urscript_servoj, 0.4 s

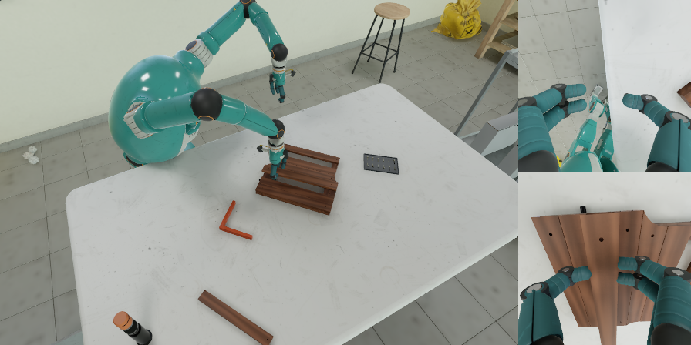R joints 148 40 -138 94 -52 43 147, 556 -107 60, 9 -1 -100, 6 100 0, 30, tips 0 -25 129, 12 22 130, -12 22 130. L joints 143 92 -118 120 -76 72 -5, 440 300 122, 1 0 -100, 57 -82 0, 46, tips 0 32 129, 12 -31 131, -12 -31 131. Torso joints 376. Base. Camera 743 -926 1065, -20 61 -77, 95 30 -1
servoj([2.5848, 0.7032, -2.4150, 1.6372, -0.9097, 0.7512, 2.5612]) # right
rq_move(195) # right
set_thumb([0.000, -0.025, 0.129]) # right
set_index([0.012, 0.022, 0.130]) # right
set_middle([-0.012, 0.022, 0.130]) # right
servoj([2.4876, 1.6039, -2.0622, 2.1010, -1.3216, 1.2627, -0.0954]) # left
rq_move(162) # left
set_thumb([0.000, 0.032, 0.129]) # left
set_index([0.012, -0.031, 0.131]) # left
set_middle([-0.012, -0.031, 0.131]) # left
set_torso([0.376])
set_base([0.000, 0.000, 0.0000])

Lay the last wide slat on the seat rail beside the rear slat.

servoj([2.5094, 0.7091, -2.3516, 1.5675, -0.9073, 0.8344, 2.5261]) # right
rq_move(225) # right
set_thumb([0.000, -0.009, 0.121]) # right
set_index([0.012, 0.009, 0.125]) # right
set_middle([-0.012, 0.009, 0.124]) # right
servoj([2.4962, 1.6093, -2.0581, 2.1026, -1.3186, 1.2714, -0.0960]) # left
set_torso([0.374])
set_base([0.000, 0.000, 0.0005])
